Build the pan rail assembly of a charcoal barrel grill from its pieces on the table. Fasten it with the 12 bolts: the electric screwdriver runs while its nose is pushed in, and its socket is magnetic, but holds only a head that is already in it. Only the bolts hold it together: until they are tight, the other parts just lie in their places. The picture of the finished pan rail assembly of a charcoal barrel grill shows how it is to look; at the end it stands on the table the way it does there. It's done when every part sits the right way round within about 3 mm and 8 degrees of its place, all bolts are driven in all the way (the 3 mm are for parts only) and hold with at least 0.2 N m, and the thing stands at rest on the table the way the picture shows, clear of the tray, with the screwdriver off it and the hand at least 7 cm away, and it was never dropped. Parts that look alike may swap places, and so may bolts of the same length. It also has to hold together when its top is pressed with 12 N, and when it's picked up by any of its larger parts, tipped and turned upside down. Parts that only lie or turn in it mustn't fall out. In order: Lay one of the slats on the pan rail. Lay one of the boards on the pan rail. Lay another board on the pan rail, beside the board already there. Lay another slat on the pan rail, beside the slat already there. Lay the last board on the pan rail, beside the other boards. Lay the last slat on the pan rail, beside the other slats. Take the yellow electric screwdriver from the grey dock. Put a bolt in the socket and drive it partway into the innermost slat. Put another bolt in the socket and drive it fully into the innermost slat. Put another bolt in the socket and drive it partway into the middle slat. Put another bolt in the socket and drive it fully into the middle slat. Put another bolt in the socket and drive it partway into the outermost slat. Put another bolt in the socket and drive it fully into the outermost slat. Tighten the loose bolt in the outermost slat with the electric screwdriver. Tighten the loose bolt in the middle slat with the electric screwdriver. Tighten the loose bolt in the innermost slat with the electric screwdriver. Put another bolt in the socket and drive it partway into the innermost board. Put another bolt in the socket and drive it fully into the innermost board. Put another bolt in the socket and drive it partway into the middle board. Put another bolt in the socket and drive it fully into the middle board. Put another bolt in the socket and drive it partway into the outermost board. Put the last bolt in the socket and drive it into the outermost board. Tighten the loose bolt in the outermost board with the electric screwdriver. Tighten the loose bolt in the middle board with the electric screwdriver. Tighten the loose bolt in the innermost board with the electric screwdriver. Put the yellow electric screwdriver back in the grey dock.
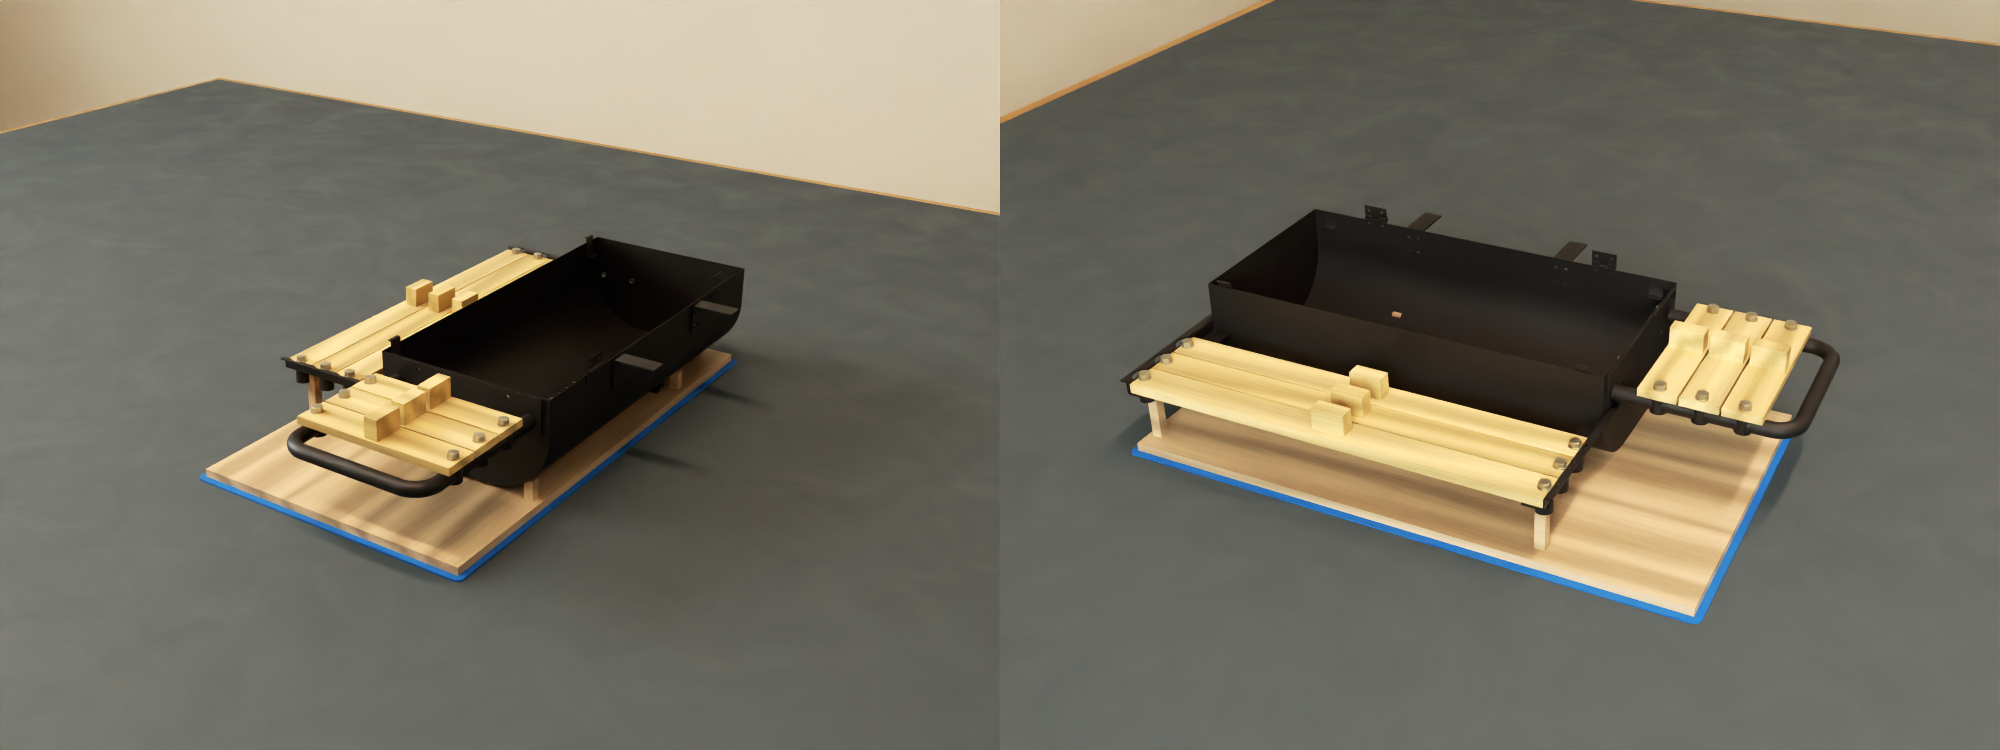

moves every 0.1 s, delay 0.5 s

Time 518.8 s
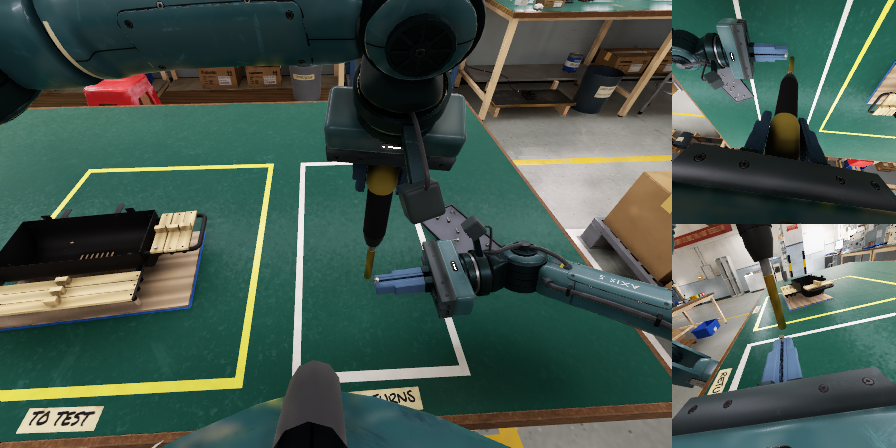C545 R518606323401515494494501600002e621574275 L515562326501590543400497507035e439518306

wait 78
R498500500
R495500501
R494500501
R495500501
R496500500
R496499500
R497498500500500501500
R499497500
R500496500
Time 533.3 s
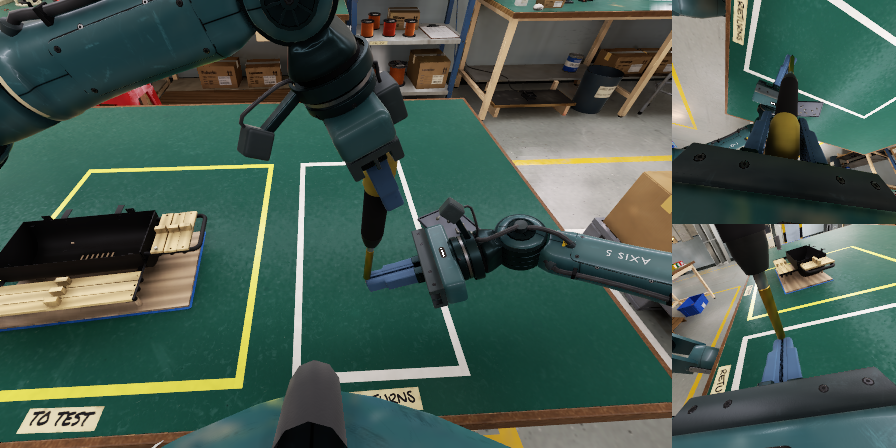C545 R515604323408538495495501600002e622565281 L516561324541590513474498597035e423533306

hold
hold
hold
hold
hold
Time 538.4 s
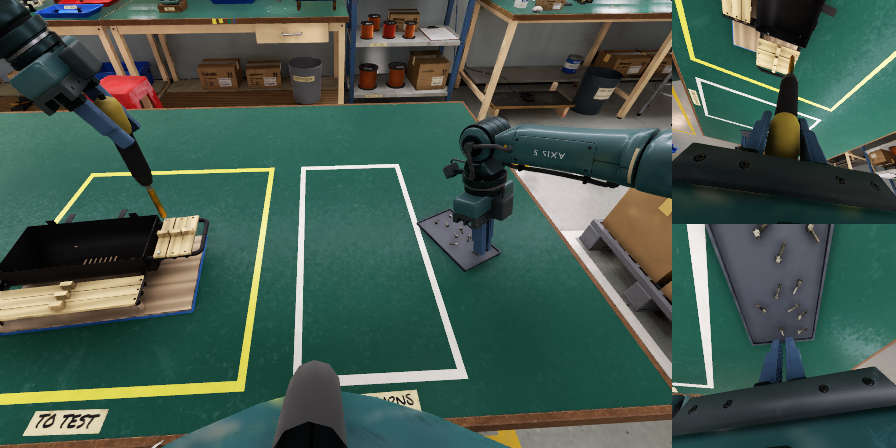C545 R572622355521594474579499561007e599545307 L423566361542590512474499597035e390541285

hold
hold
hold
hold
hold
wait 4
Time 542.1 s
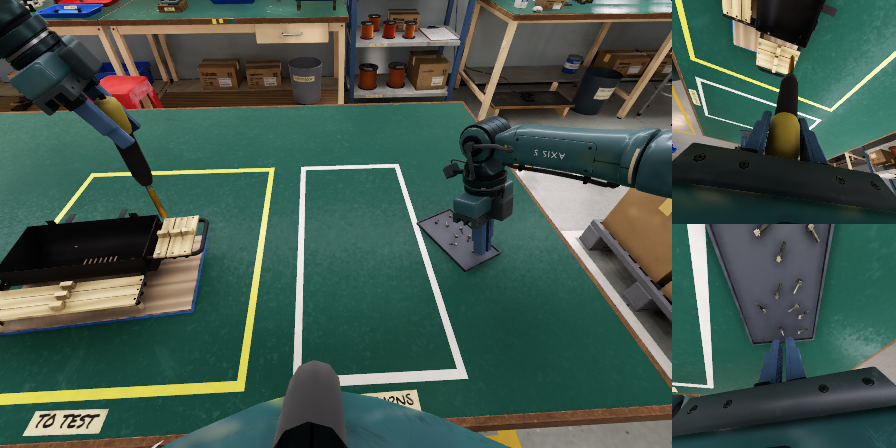C545 R572622355521594474579499561007e599545307 L423566361542590512474500597035e390541285

hold
hold
hold
hold
hold
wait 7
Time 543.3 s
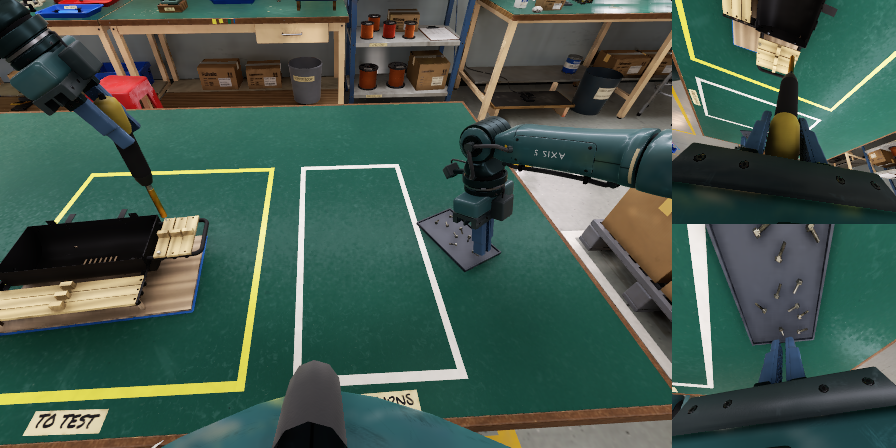C545 R572622355521594474579499561007e599545307 L423566361542590512474500597035e390541285

hold
hold
hold
hold
hold
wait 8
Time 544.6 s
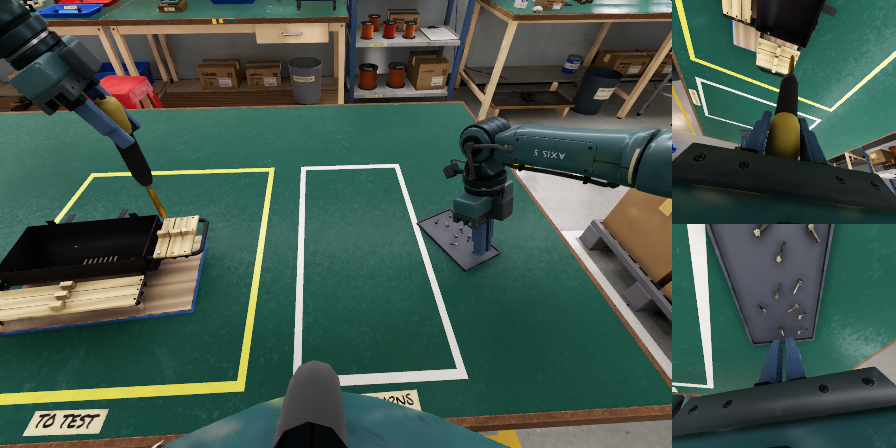C545 R572622355521594474579499561007e599545307 L423566361542590512474500597035e390541285

hold
hold
hold
hold
hold
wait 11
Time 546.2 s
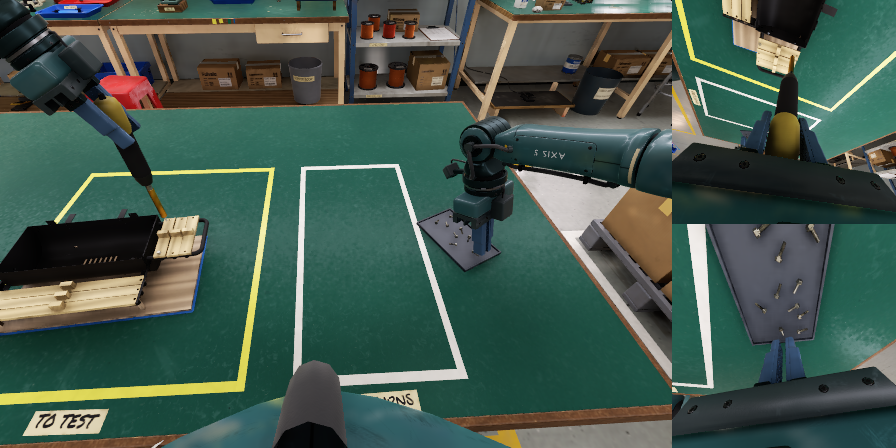C545 R572622355521594474579499561007e599545307 L423566361542590512474500597035e390541285

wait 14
L500499500
L500500502
L500500504
L500500505
L501501505
L501502505
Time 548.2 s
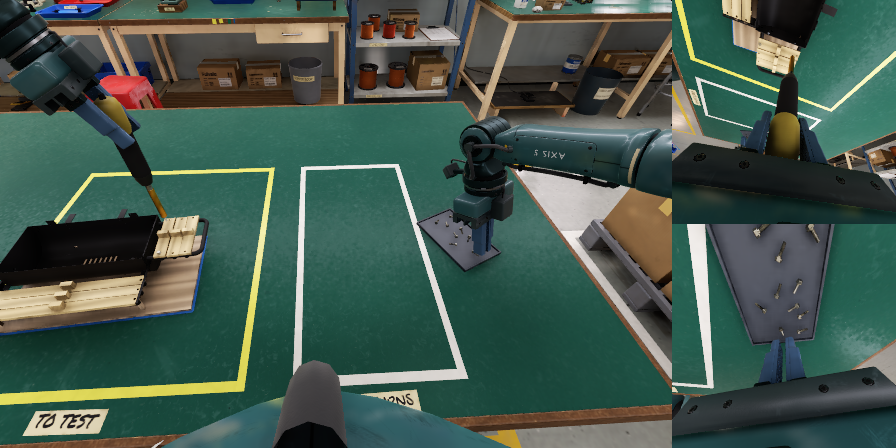C545 R572622355521594474579499561007e599545307 L423566361542590512474500597035e390541285

L500502504
L500502502
L500502500
L501501500
L500502500
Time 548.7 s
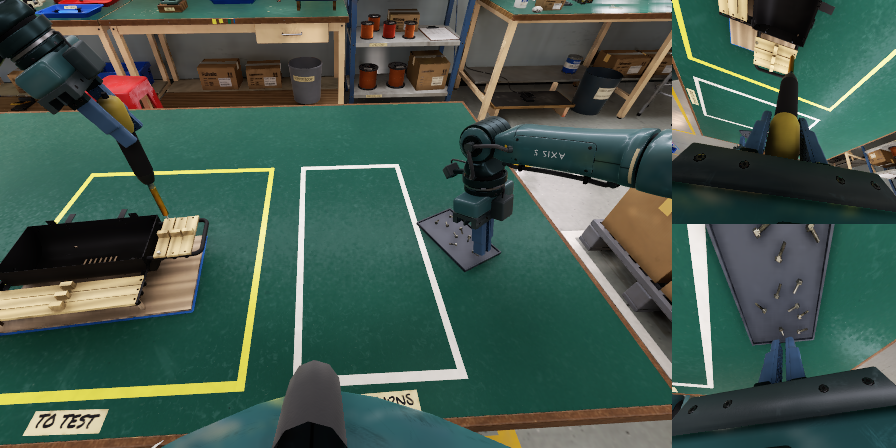C545 R572622355521594474579499561007e599545307 L423567363542590512474500597035e391541287

L500503500
L500499500
hold
hold
hold
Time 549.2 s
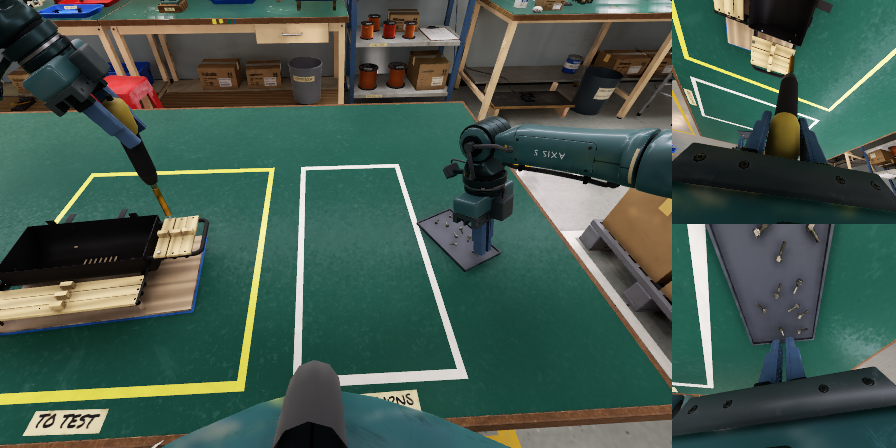C545 R572622355521594474579499561007e599545307 L424568364542590512474499597035e392542287

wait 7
L499497499
L499497498
hold
L500500499
L500501500
L500502500
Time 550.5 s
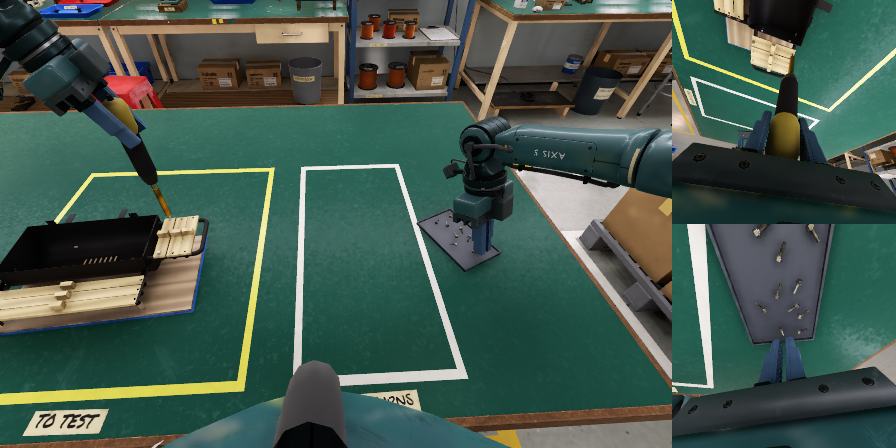C545 R572622355521594474579499561007e599545307 L424568364542590512474500597035e392542287

L500501500
L500502500
hold
L500499500
hold
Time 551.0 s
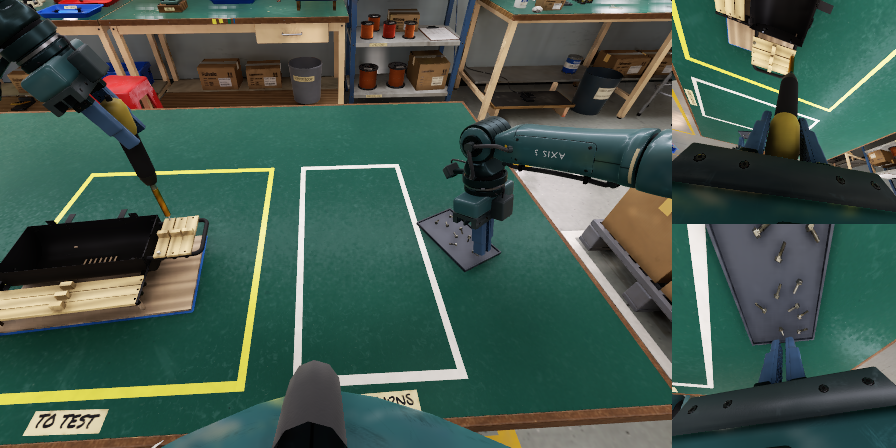C545 R572622355521594474579499561007e599545307 L423568363542590512474499597035e392542287

hold
hold
hold
hold
hold
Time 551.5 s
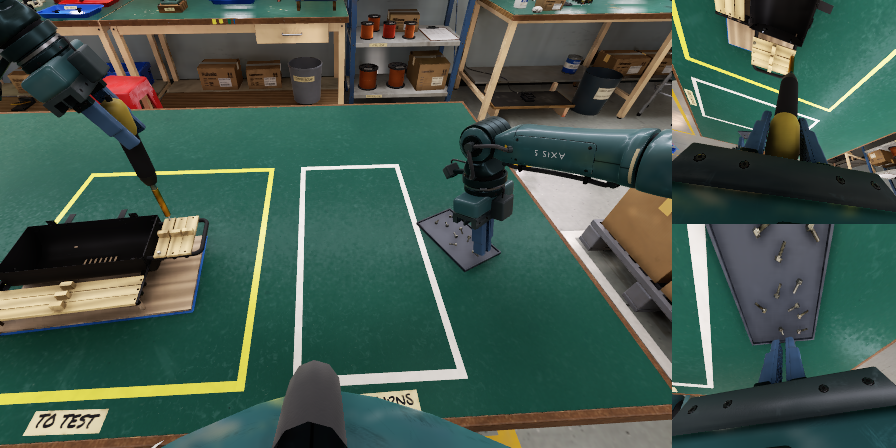C545 R572622355521594474579499561007e599545307 L423568363542590512474500597035e392542287

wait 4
L499498499
hold
L499499500
L500500500
L500501500
L499501500
L499501500
hold
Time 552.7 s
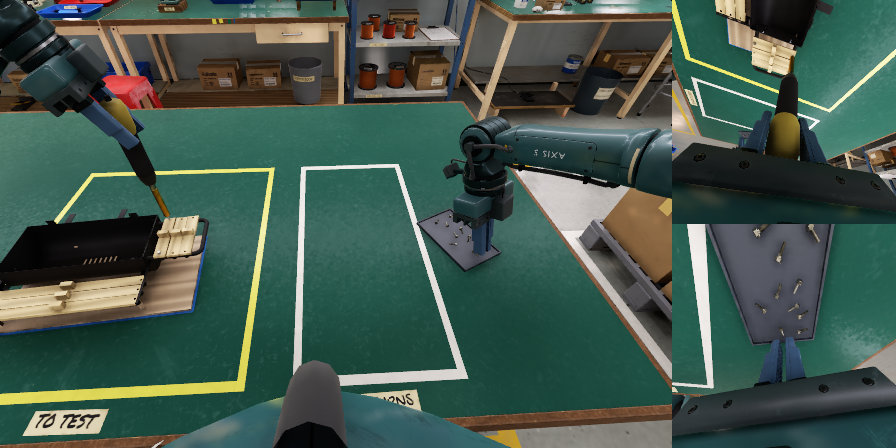C545 R572622355521594474579499561007e599545307 L423568363542590512474500597035e392542287

hold
hold
hold
hold
hold
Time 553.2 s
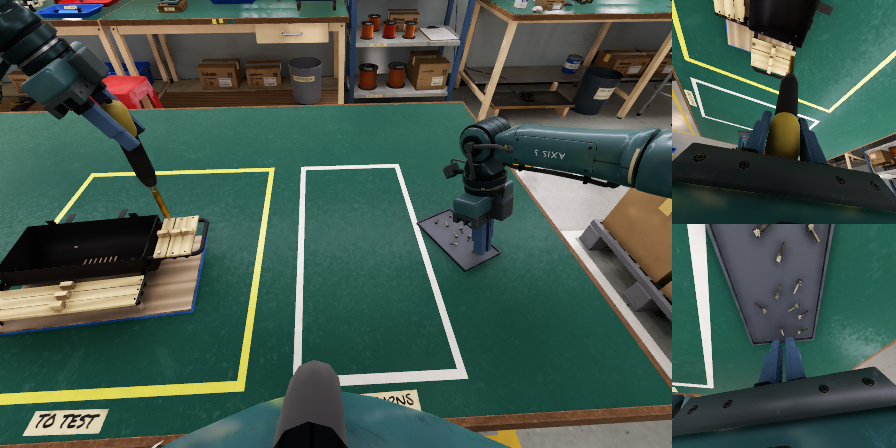C545 R572622355521594474579499561007e599545307 L423569363542590512474500597035e392542287

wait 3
L501499500
hold
L502500501
L502500501
L502500501
L501501500
hold
L500501500
L500502500
L500503500
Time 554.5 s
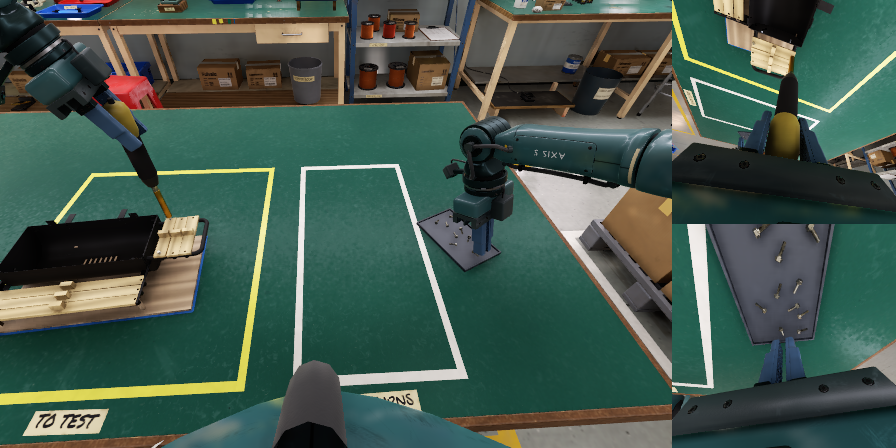C545 R572622355521594474579499561007e599545307 L424569364542590511474500597035e392542287

L500499500
hold
hold
hold
hold
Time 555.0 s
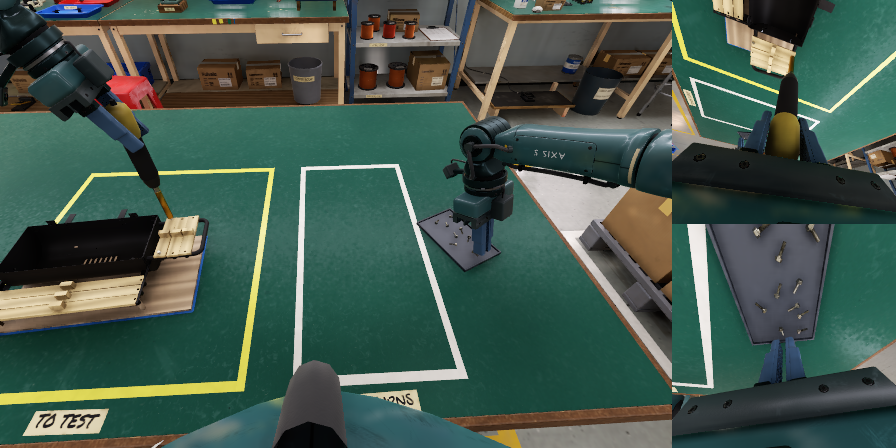C545 R572622355521594474579499561007e599545307 L424570364542590512474500597035e392543287

hold
hold
hold
hold
hold
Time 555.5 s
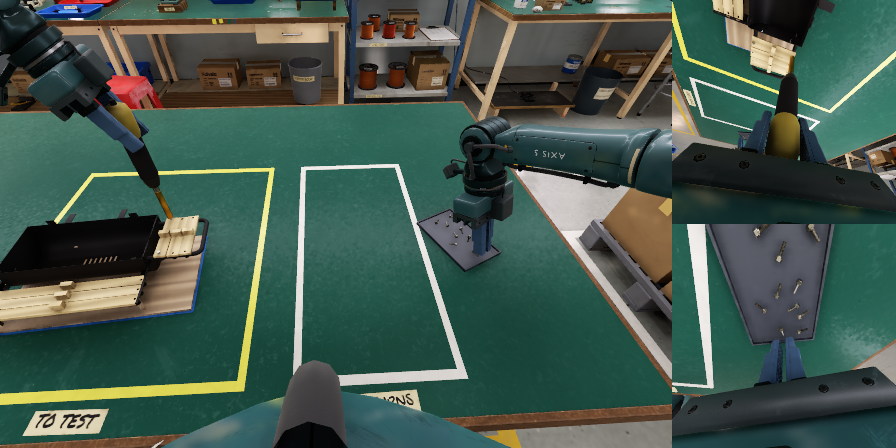C545 R572622355521594474579499561007e599545307 L424570364542590512474500597035e392543287

hold
hold
hold
hold
hold
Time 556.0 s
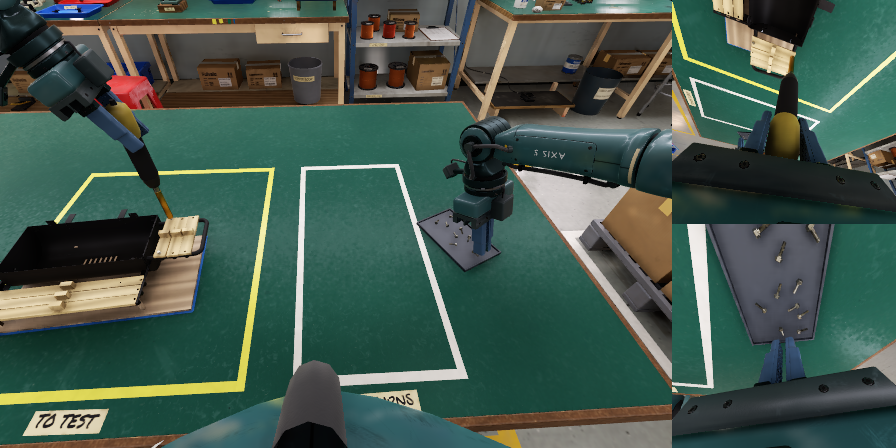C545 R572622355521594474579499561007e599545307 L424570364542590512474500597035e392543287

hold
hold
hold
hold
hold
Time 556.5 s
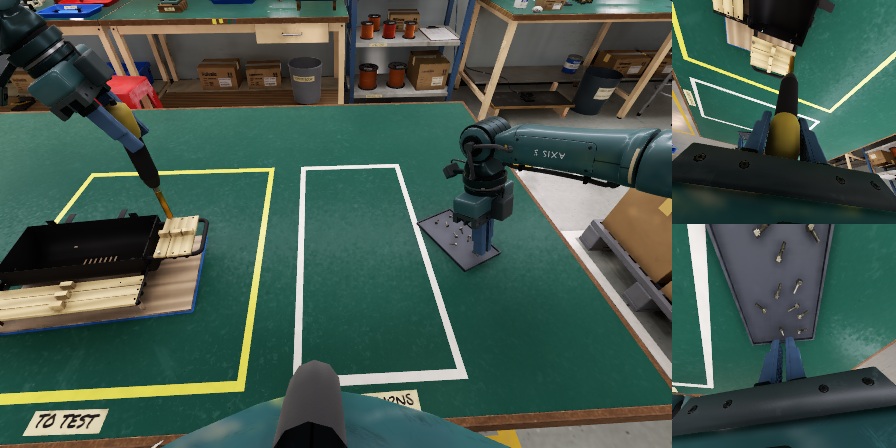C545 R572622355521594474579499561007e599545307 L424570364542590512474500597035e392543287

hold
L499499500
L498500499
L498500499
L498500499
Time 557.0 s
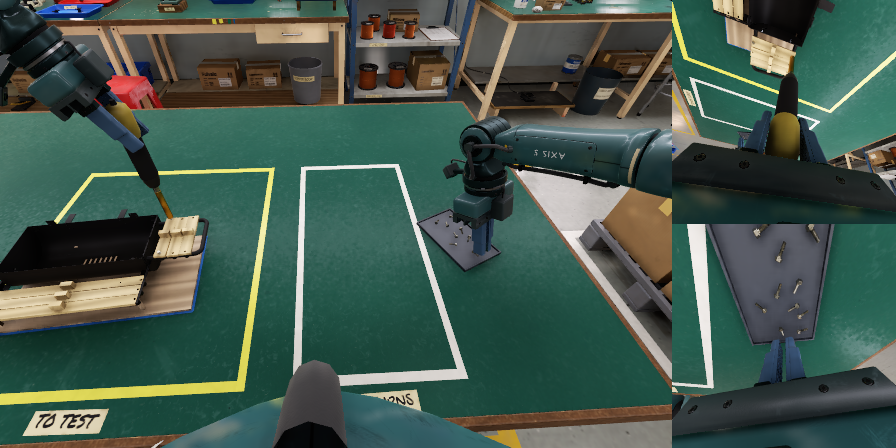C545 R572622355521594474579499561007e599545307 L424570364542590512474500597035e392543287

L498500499
L499500498
L501500499
L502500500
L503500501
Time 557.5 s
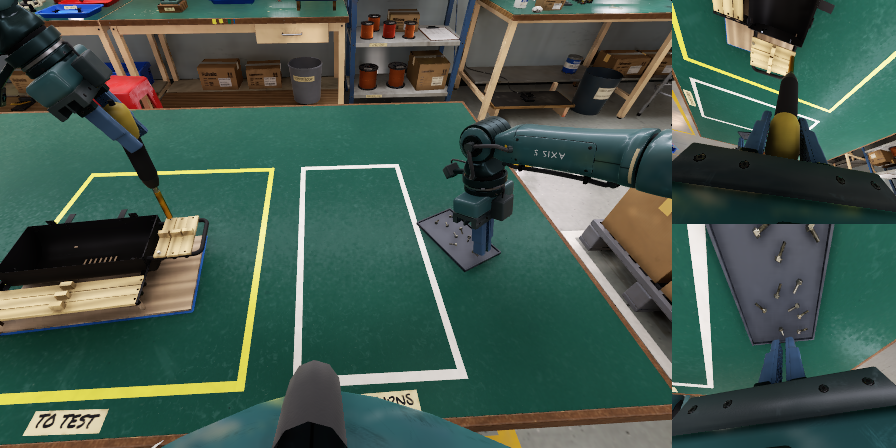C545 R572622355521594474579499561007e599545307 L424570364542590512474499597035e392543287

hold
L502499501
L502499500
hold
hold
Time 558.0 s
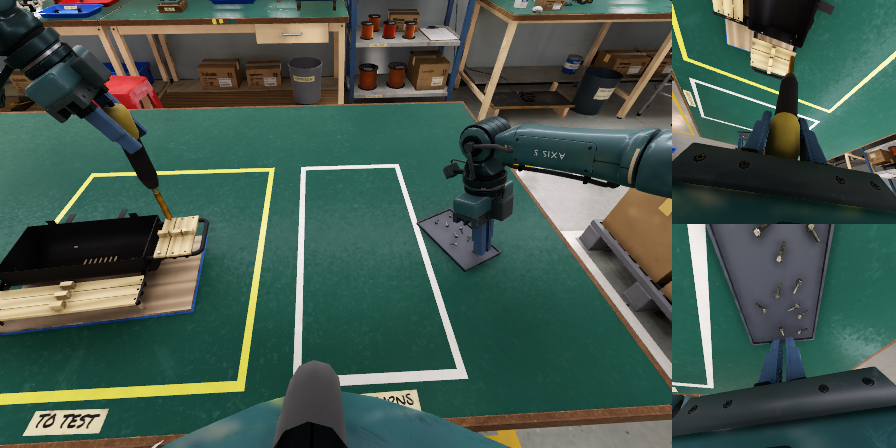C545 R572622355521594474579499561007e599545307 L424570363542590512474499597035e391543287

hold
hold
hold
hold
hold
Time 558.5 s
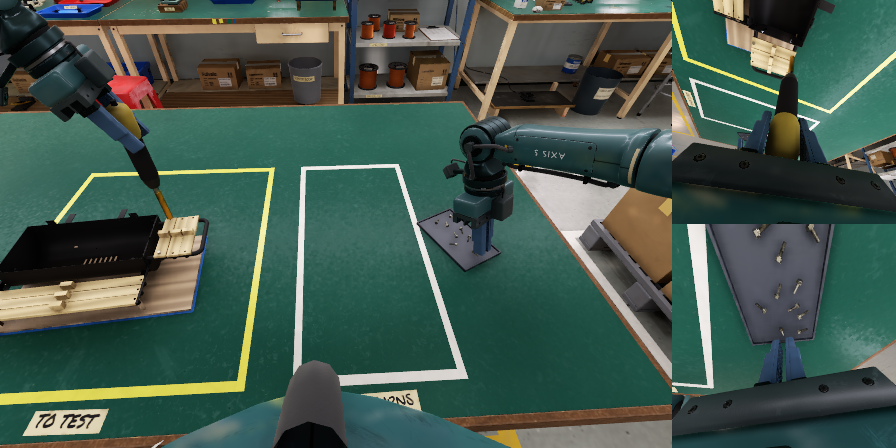C545 R572622355521594474579499561007e599545307 L424570363541591512474499597035e392543287

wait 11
L500501500
L499503500
L498505500
hold
L499505500
L500504500
hold
hold
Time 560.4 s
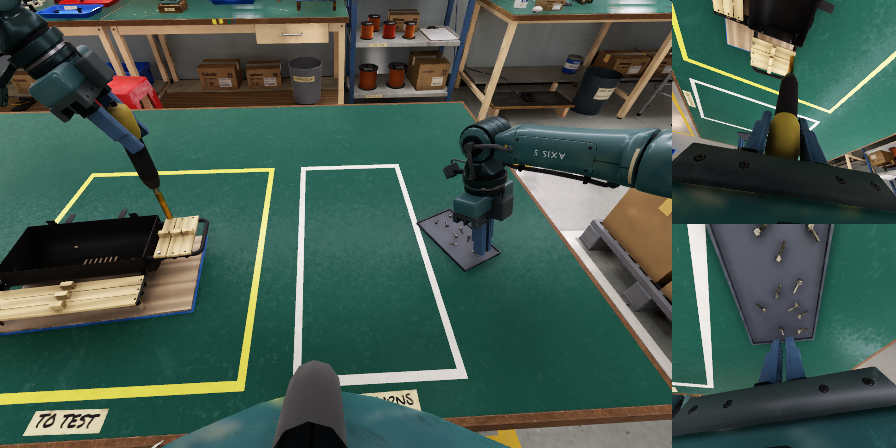C545 R572622355521594474579499561007e599545308 L424570364541590512474499597035e392543287

L500503500
L500501501
L500499501
hold
hold
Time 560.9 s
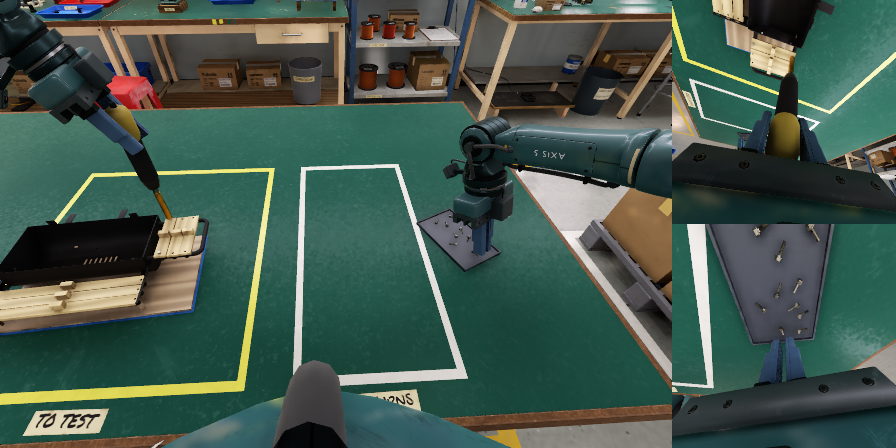C545 R572622355521594474579499561007e599545308 L424570363541590512474499597035e392543287

hold
hold
hold
hold
hold
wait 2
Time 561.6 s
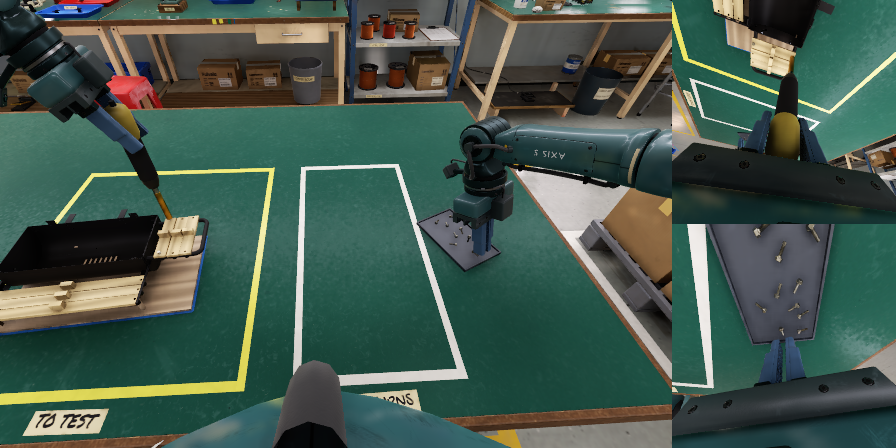C545 R572622355521594474579499561007e599545307 L424570364541590512474500597035e392543287

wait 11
L500504500
L500506500
hold
L500504500
hold
hold
hold
hold
Le502509501
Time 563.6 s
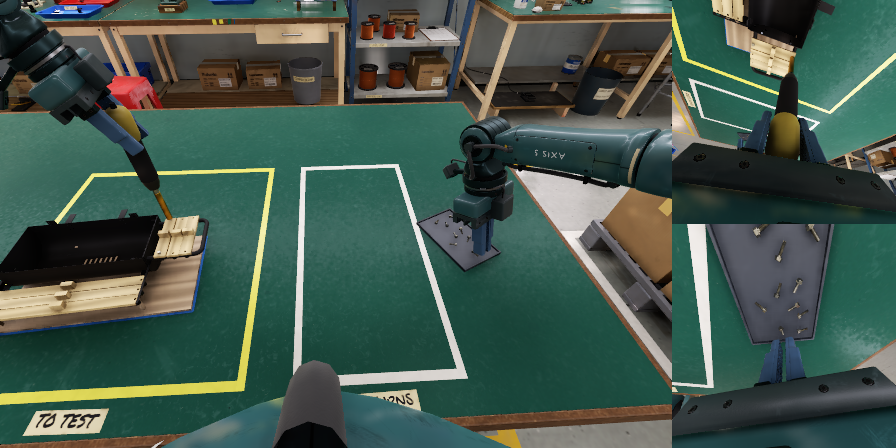C545 R572622355521594474579499561007e599545308 L424571364541590512474499597035e392543287

hold
L500504500
L500504500
hold
hold
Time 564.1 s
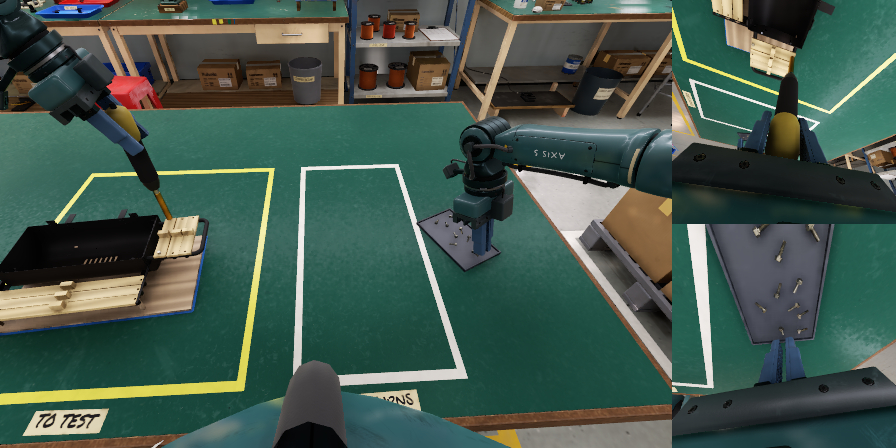C545 R572622355521594474579499561007e599545308 L424571364541590512474499597035e391543287

hold
L500504500
hold
L500504500
hold
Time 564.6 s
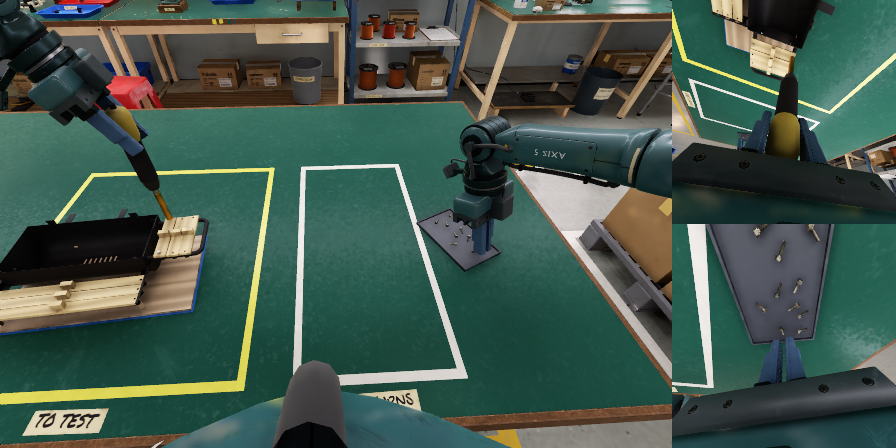C545 R572622355521594474579499561007e599545307 L423571363542590512474499597035e392545287

L500504500
hold
L500504501
hold
L500504500
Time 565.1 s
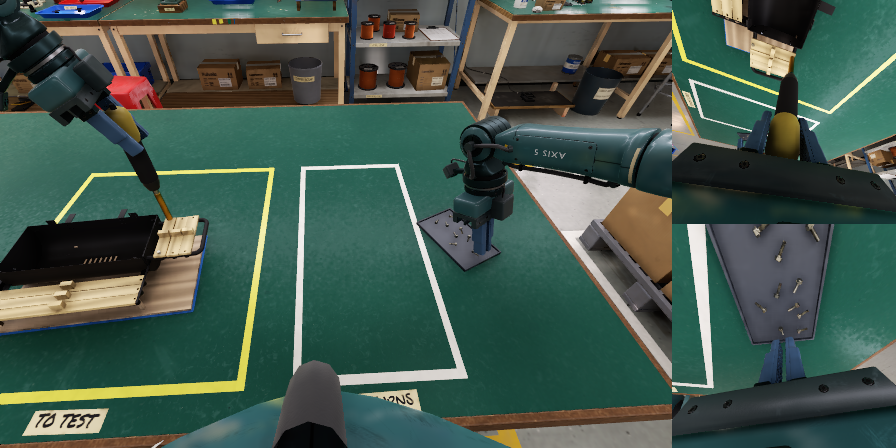C545 R572622355521594474579499561007e599545307 L423571363542590512474499597035e392545287

R500501500 L500504500
R500503500
R500505500
R500506500
R499505500 L500504500
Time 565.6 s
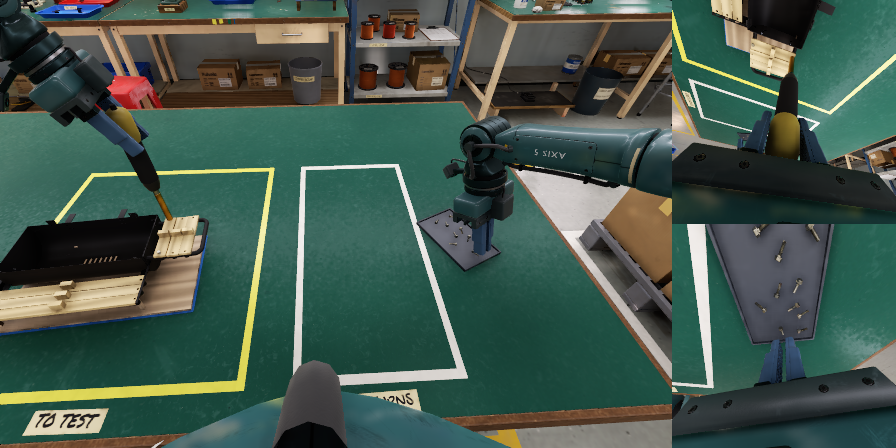C545 R572622355521594474579499561007e599545307 L423571364542590512474499597035e392545287

R499504500
R500503500 L500504500500500500500
R500503500 L500505500
R500503500
R500504501
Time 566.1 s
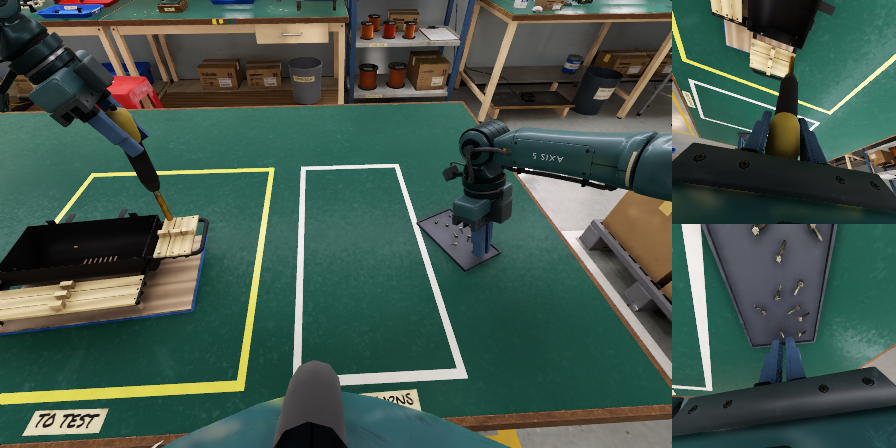C545 R572623354521594474579499561007e599546308 L423571363542590512474499597035e392546287

R500504501
R500503500
R500502500
R500500500
hold
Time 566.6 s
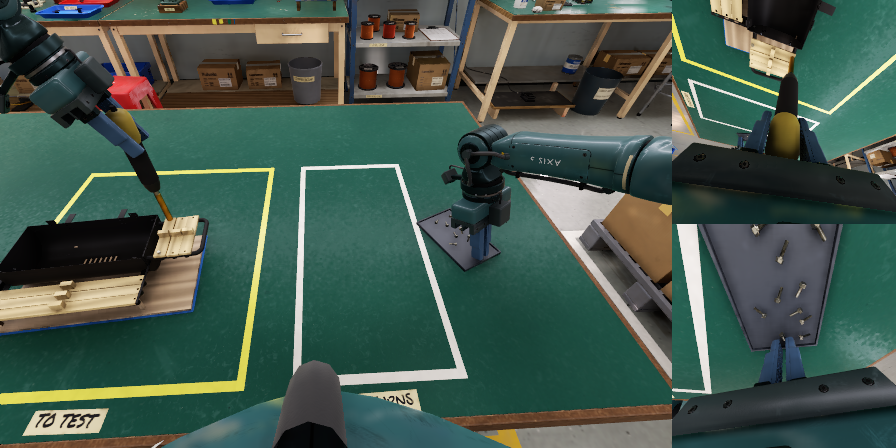C545 R572625354521594474579499561007e598547308 L423572363542590512473499596035e392546287

hold
hold
hold
hold
hold
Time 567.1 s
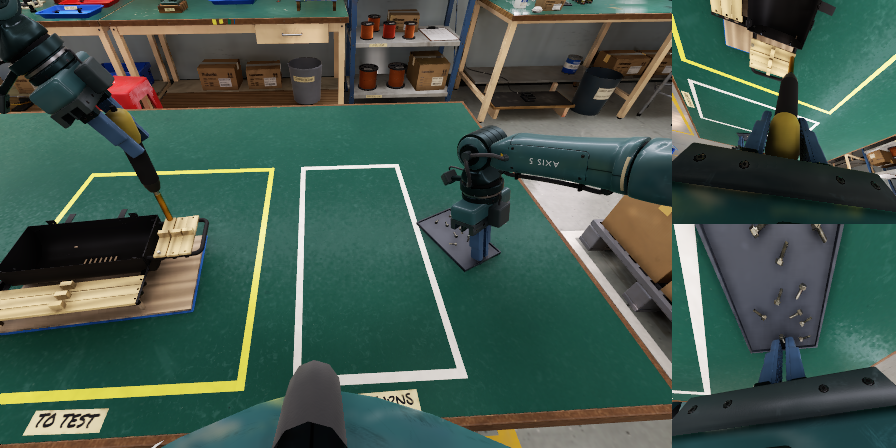C545 R572626355521594474579499561007e598547308 L423572363542590512474499596035e392546287

hold
hold
R500500501500500500493
hold
hold
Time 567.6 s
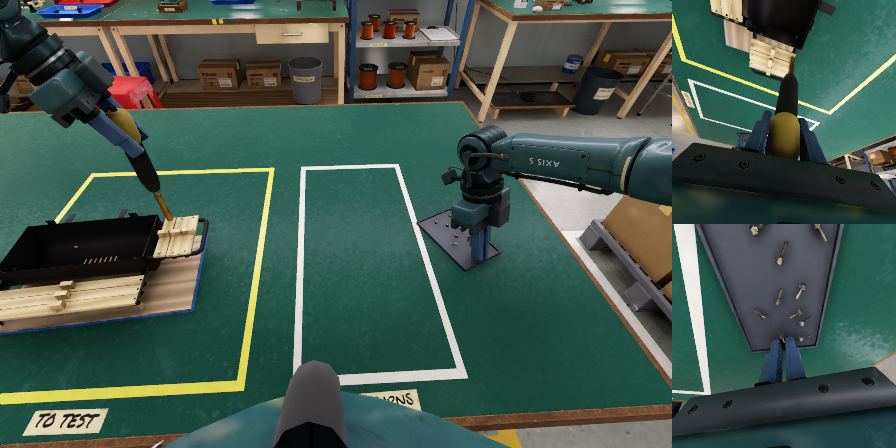C545 R572626354521594474579499561007e598547308 L423572363542590512474499596035e392546287

R499501500
hold
hold
hold
hold
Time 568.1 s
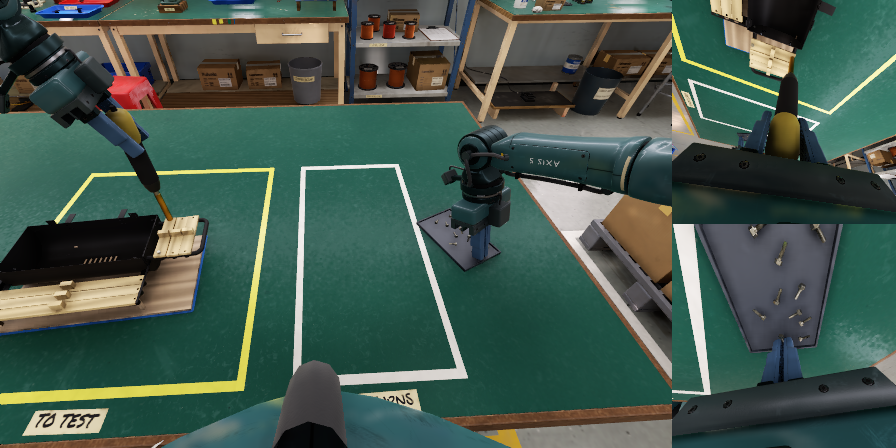C545 R572626355521594474579499561002e598547308 L423572363542590512474499596035e392546287

hold
hold
hold
hold
hold
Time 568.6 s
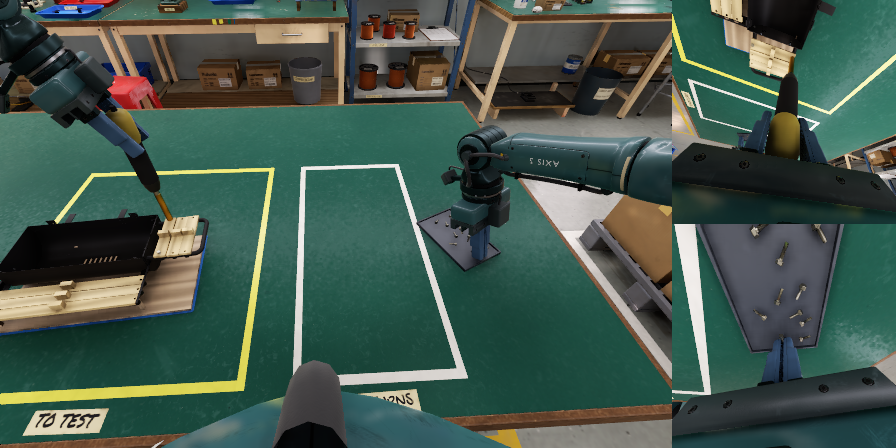C545 R572626355521594474579499561002e598547308 L423572363542590512474499596035e392546287

hold
hold
hold
R500498500 L500500500
R499492501 L501492500
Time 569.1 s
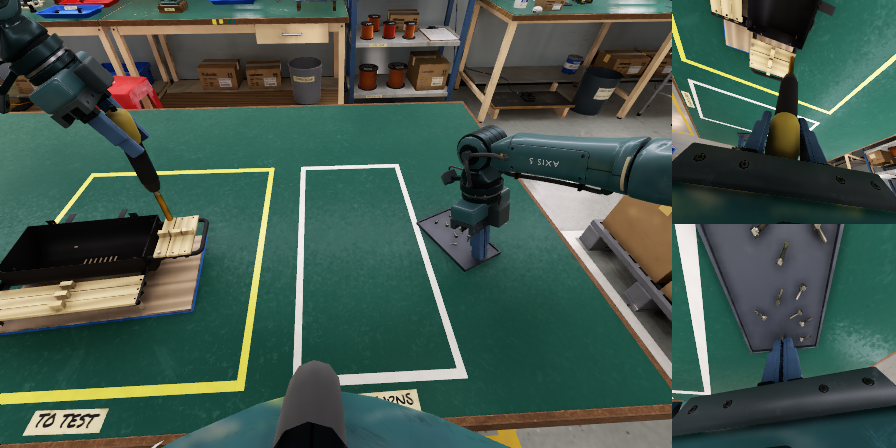C545 R572626355521594474579499561002e598547308 L423572363542590512474499596035e392546287

R497485500500499502500 L502482500
R492481496501497507500 L503470498500499500500
R486483490501494515500 L512469494500495500500
R478491486501490522500 L528481488500489501500
R473497484501488527500 L541493484499484502500
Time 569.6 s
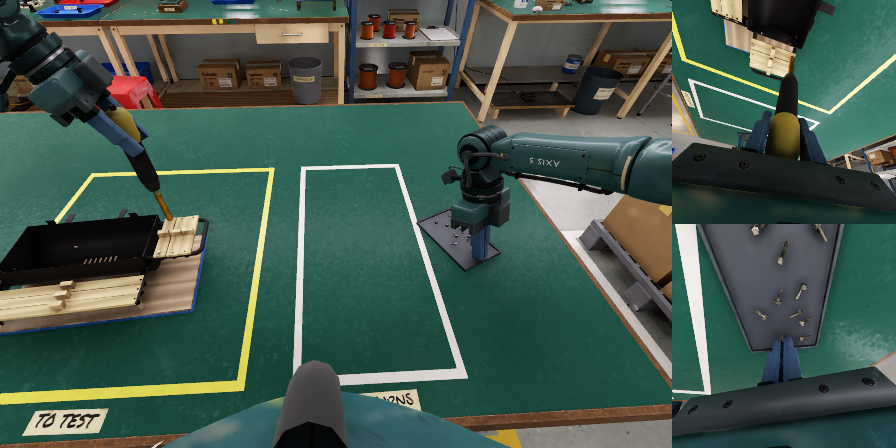C545 R572625354521594474579499561002e598547308 L423571363542590512474499596035e392546287

R471499483502487529500 L547499481499482502500
R471498482504488530500 L549500481499482501500e500500500
R470497482506488530500 L549499481499481501500
R470496482507488530500 L548497480499481501500
R471496482509488529500 L549498479499481501500
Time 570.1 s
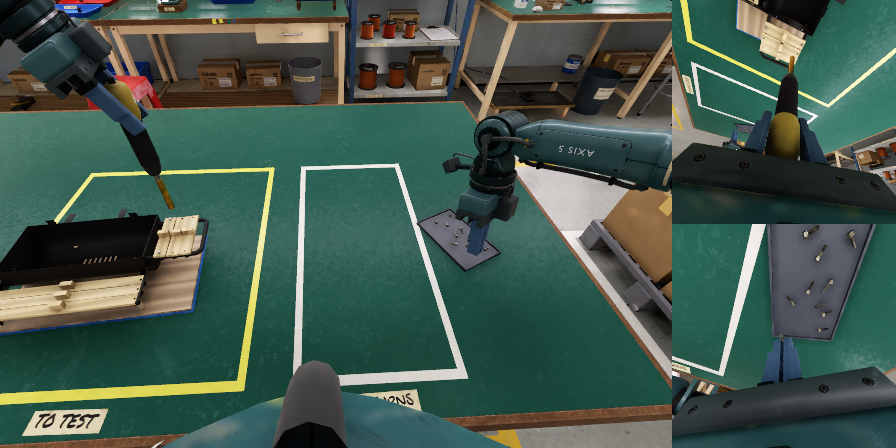C545 R564618350501597476570516569002e605545303 L432561360539591516463499593035e392542287

R471495482511489529500 L549499479500481500500
R471494482512491528500 L548499478500481500500
R471494483513492528500 L548499478501481500500
R471495483515493528500 L548500479501481500500
R472495483517494527500 L548500479501481499500e535489521
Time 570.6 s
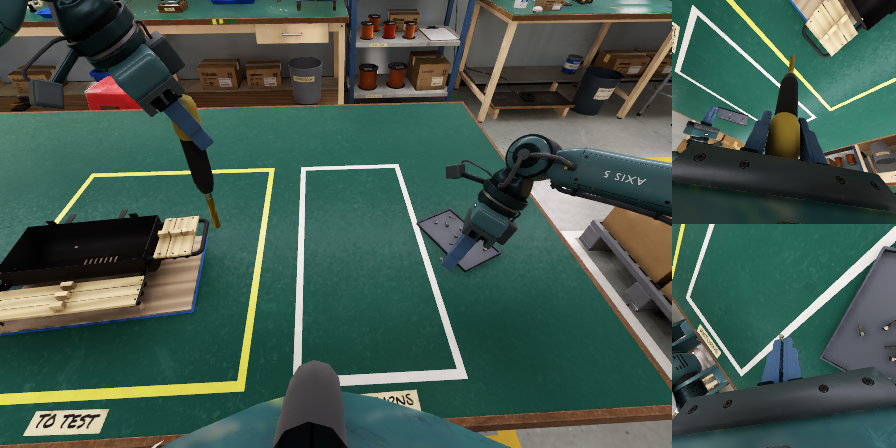C545 R549616340456587479537539584002e617551293 L457561350529592526435499576035e393543288

R473494483518495527500 L548500479501481498500
R475494485517496525500 L548500478502481498500
R478496486514497521500 L549501478502481499500e548482516
R480496490511498515500e498519494 L547500479502482499500e549473511
R481497493507499509500 L543500480502483499500e547476507
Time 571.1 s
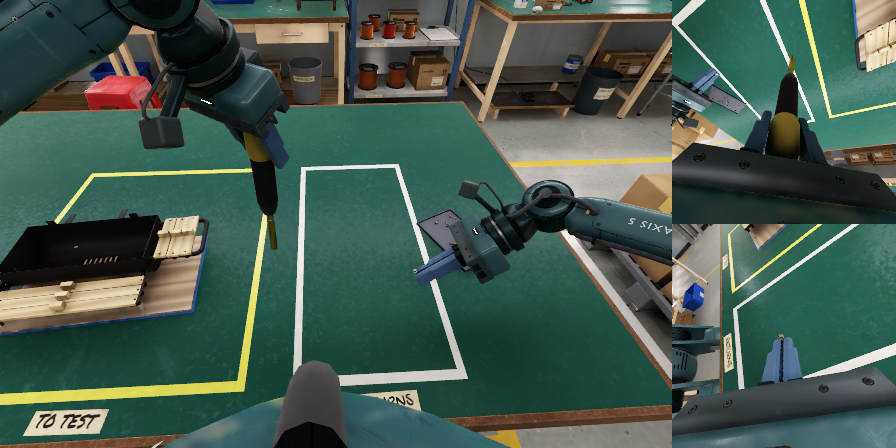C545 R535613331421560488506528596002e623559282 L482561339518592535413498549035e405540297

R483498497503499505500 L533503484501486498500e537479503
R486501498 L517510492500492499500e519487500
R490500499 L505510498
R494500499 L500506500
hold
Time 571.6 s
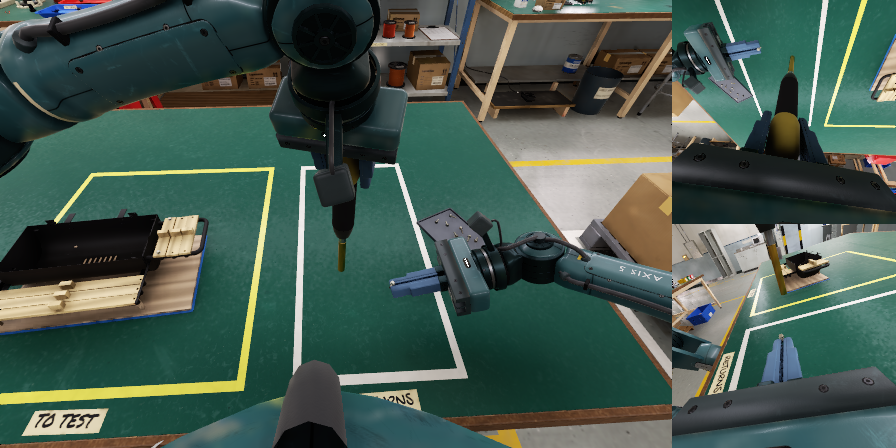C545 R523610324405529494495503600002e623569275 L507561328506590543402498518035e428531307

hold
hold
hold
hold
hold
